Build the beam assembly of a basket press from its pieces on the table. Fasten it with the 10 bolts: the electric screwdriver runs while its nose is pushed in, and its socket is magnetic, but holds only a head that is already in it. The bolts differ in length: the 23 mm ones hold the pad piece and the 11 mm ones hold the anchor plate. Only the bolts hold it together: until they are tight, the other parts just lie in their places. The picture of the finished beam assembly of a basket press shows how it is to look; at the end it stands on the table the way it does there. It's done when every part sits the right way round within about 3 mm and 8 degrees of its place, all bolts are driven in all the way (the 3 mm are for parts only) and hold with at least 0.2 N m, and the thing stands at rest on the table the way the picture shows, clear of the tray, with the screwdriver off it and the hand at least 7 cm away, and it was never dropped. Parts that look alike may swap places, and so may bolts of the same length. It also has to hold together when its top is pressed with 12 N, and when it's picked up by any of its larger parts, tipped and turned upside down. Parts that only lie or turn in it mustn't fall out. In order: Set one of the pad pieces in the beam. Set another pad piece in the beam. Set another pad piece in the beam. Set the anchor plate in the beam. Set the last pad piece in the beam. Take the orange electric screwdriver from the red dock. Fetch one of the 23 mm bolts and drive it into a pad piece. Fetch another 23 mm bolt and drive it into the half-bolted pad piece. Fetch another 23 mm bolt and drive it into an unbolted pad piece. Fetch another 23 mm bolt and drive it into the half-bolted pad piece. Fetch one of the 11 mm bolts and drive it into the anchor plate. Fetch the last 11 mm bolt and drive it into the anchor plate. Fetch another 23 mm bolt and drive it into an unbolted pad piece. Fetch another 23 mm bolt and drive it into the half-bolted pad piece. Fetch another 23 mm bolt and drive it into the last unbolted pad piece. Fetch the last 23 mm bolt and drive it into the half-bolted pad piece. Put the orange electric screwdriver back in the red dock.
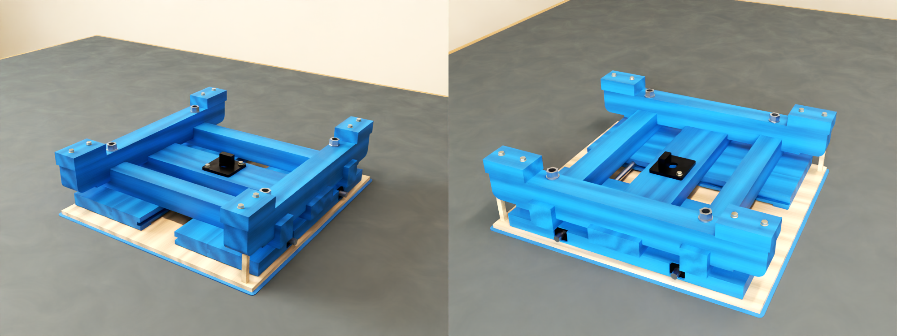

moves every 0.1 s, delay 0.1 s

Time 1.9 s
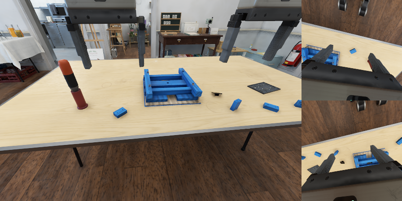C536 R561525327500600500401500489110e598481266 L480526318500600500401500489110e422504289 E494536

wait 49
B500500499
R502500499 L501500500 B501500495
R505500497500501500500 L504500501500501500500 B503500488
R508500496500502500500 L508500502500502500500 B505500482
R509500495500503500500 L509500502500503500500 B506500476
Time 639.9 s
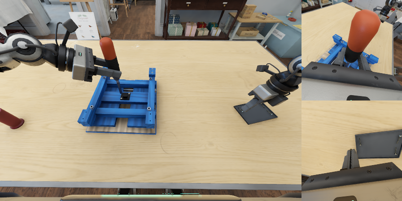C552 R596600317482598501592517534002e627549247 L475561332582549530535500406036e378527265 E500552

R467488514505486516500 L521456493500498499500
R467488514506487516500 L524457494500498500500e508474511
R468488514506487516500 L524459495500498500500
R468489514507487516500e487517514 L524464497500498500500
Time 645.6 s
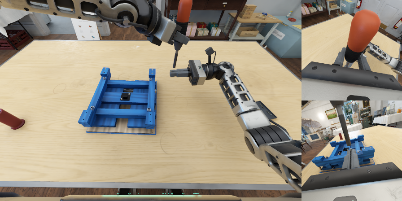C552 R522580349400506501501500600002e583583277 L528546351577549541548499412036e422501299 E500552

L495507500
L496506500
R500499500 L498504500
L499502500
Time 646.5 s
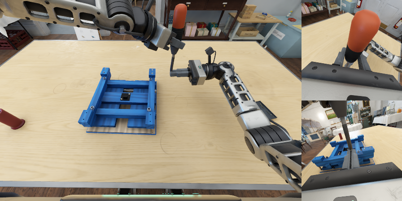C552 R522580349400506501501500600002e583583277 L526550352577549541548499412036e420504299 E500552

L501500498
L502501498
L502501499
L502501500500500500500
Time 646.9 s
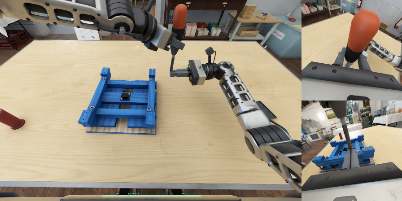C552 R522580349400507501501500600002e583583277 L526550351576549542548499412036e420504299 E500552

hold
L500500501
L499501501
hold
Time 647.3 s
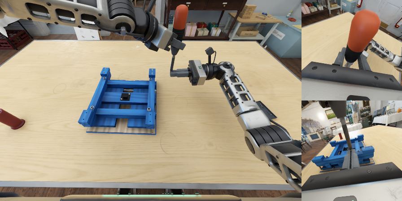C552 R522581349400507501501500600002e583583277 L526550351576550542548500412036e421504300 E500552

L500503500
L500504500
hold
hold
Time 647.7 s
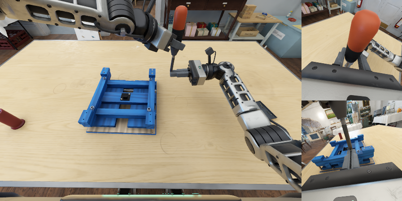C552 R522581349400507501502500600002e583583277 L526551351576549542548500412036e420505300 E500552

hold
hold
L500501500
L499499500e501496499
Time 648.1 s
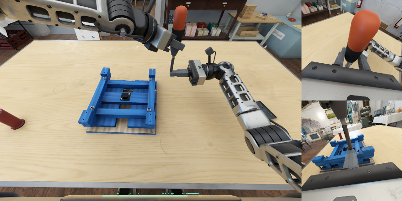C552 R522581349400507501501500600000e583583277 L526551351576549542548500412036e420505300 E500552

hold
L500500500
hold
hold
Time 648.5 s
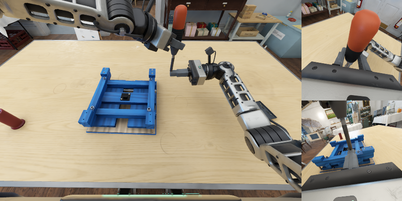C552 R522580349400507501501500600000e583583277 L526550352577549542548499412036e420504299 E500552

hold
hold
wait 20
L500498499
L500496499
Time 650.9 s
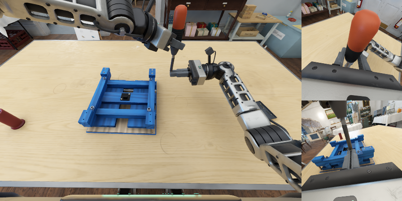C552 R522580349400507501501500600002e583583277 L526550352576549542548499412036e420504299 E500552

L501492500
L503489500
L505488500
L505490500
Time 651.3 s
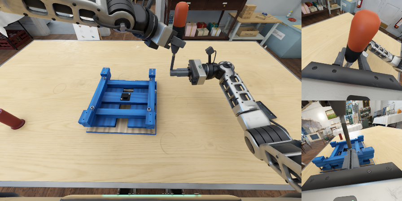C552 R522580349400506501501500600002e583583277 L526548351576550542548499412036e421502299 E500552

R500502499499499501500 L503494501
R500502500
R500501500500500501500
L500499499
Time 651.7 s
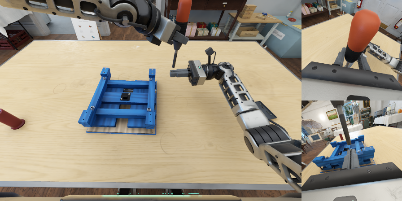C552 R522580349400505501501501600002e582583277 L528546352576549542548499413036e422501299 E500552

R500499500500500501500
hold
hold
hold
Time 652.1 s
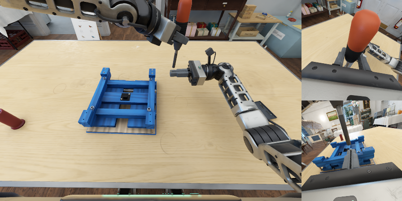C552 R522580349400504501501500600002e582583277 L528546352576549542548499412036e422501299 E500552

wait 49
L498502500
L496505500
L495507499
L496507499
L498505500
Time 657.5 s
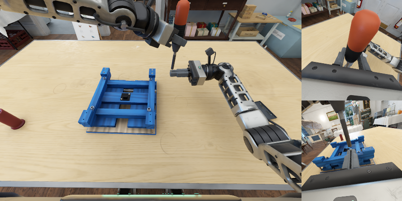C552 R522580349400504501501501600002e582583277 L526548352576549542548499412036e421502299 E500552

L499503500
L499501500
L499500500e500499499
hold
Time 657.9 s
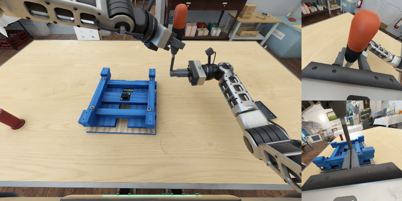C552 R522580349400504501501500600002e582583277 L526550352576549542548499412036e420504299 E500552

L500499499
L500499498
L500500498
L501500499
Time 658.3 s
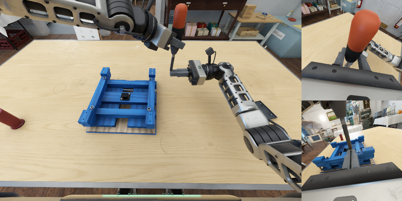C552 R522580349400504501501500600002e582583277 L526549351576549542548499412036e420503299 E500552

hold
L502500500
L501500501
L500501501
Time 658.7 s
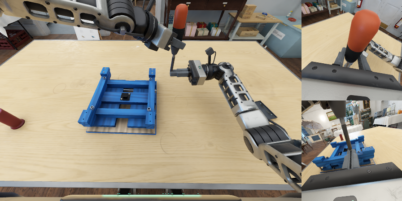C552 R522580349400504501501501600002e582583277 L526550351576549542548499412036e421503299 E500552

L499501501
hold
L499501500
L499503500
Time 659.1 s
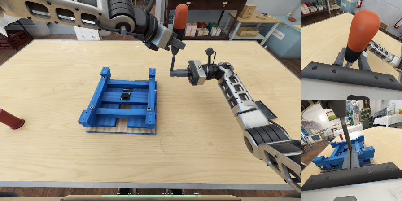C552 R522580349400504501501501600002e582583277 L526550352577549542548499412036e421503299 E500552

L500505500
L500505500
L500503500500499500500
hold
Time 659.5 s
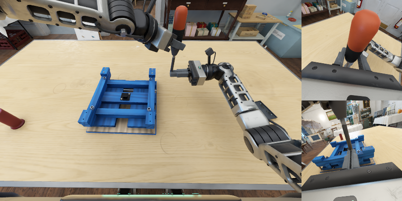C552 R522581349400505501501501600002e582583277 L526551352577549542548499412036e421504300 E500552

hold
L499500500
L499498499
Le502495499
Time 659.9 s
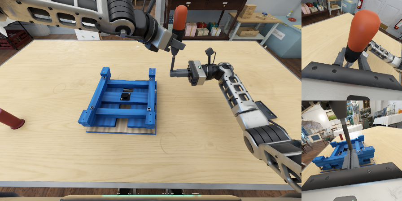C552 R522580349400504501501501600002e582583277 L526550352576548543549499413036e420505300 E500552

hold
hold
hold
hold
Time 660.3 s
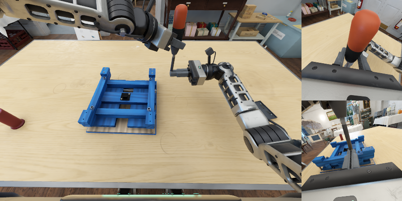C552 R522580349400504501501500600002e582583277 L526550352576548543549499413036e421504299 E500552

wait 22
L500498500
L500496499
L502492499
L503489500
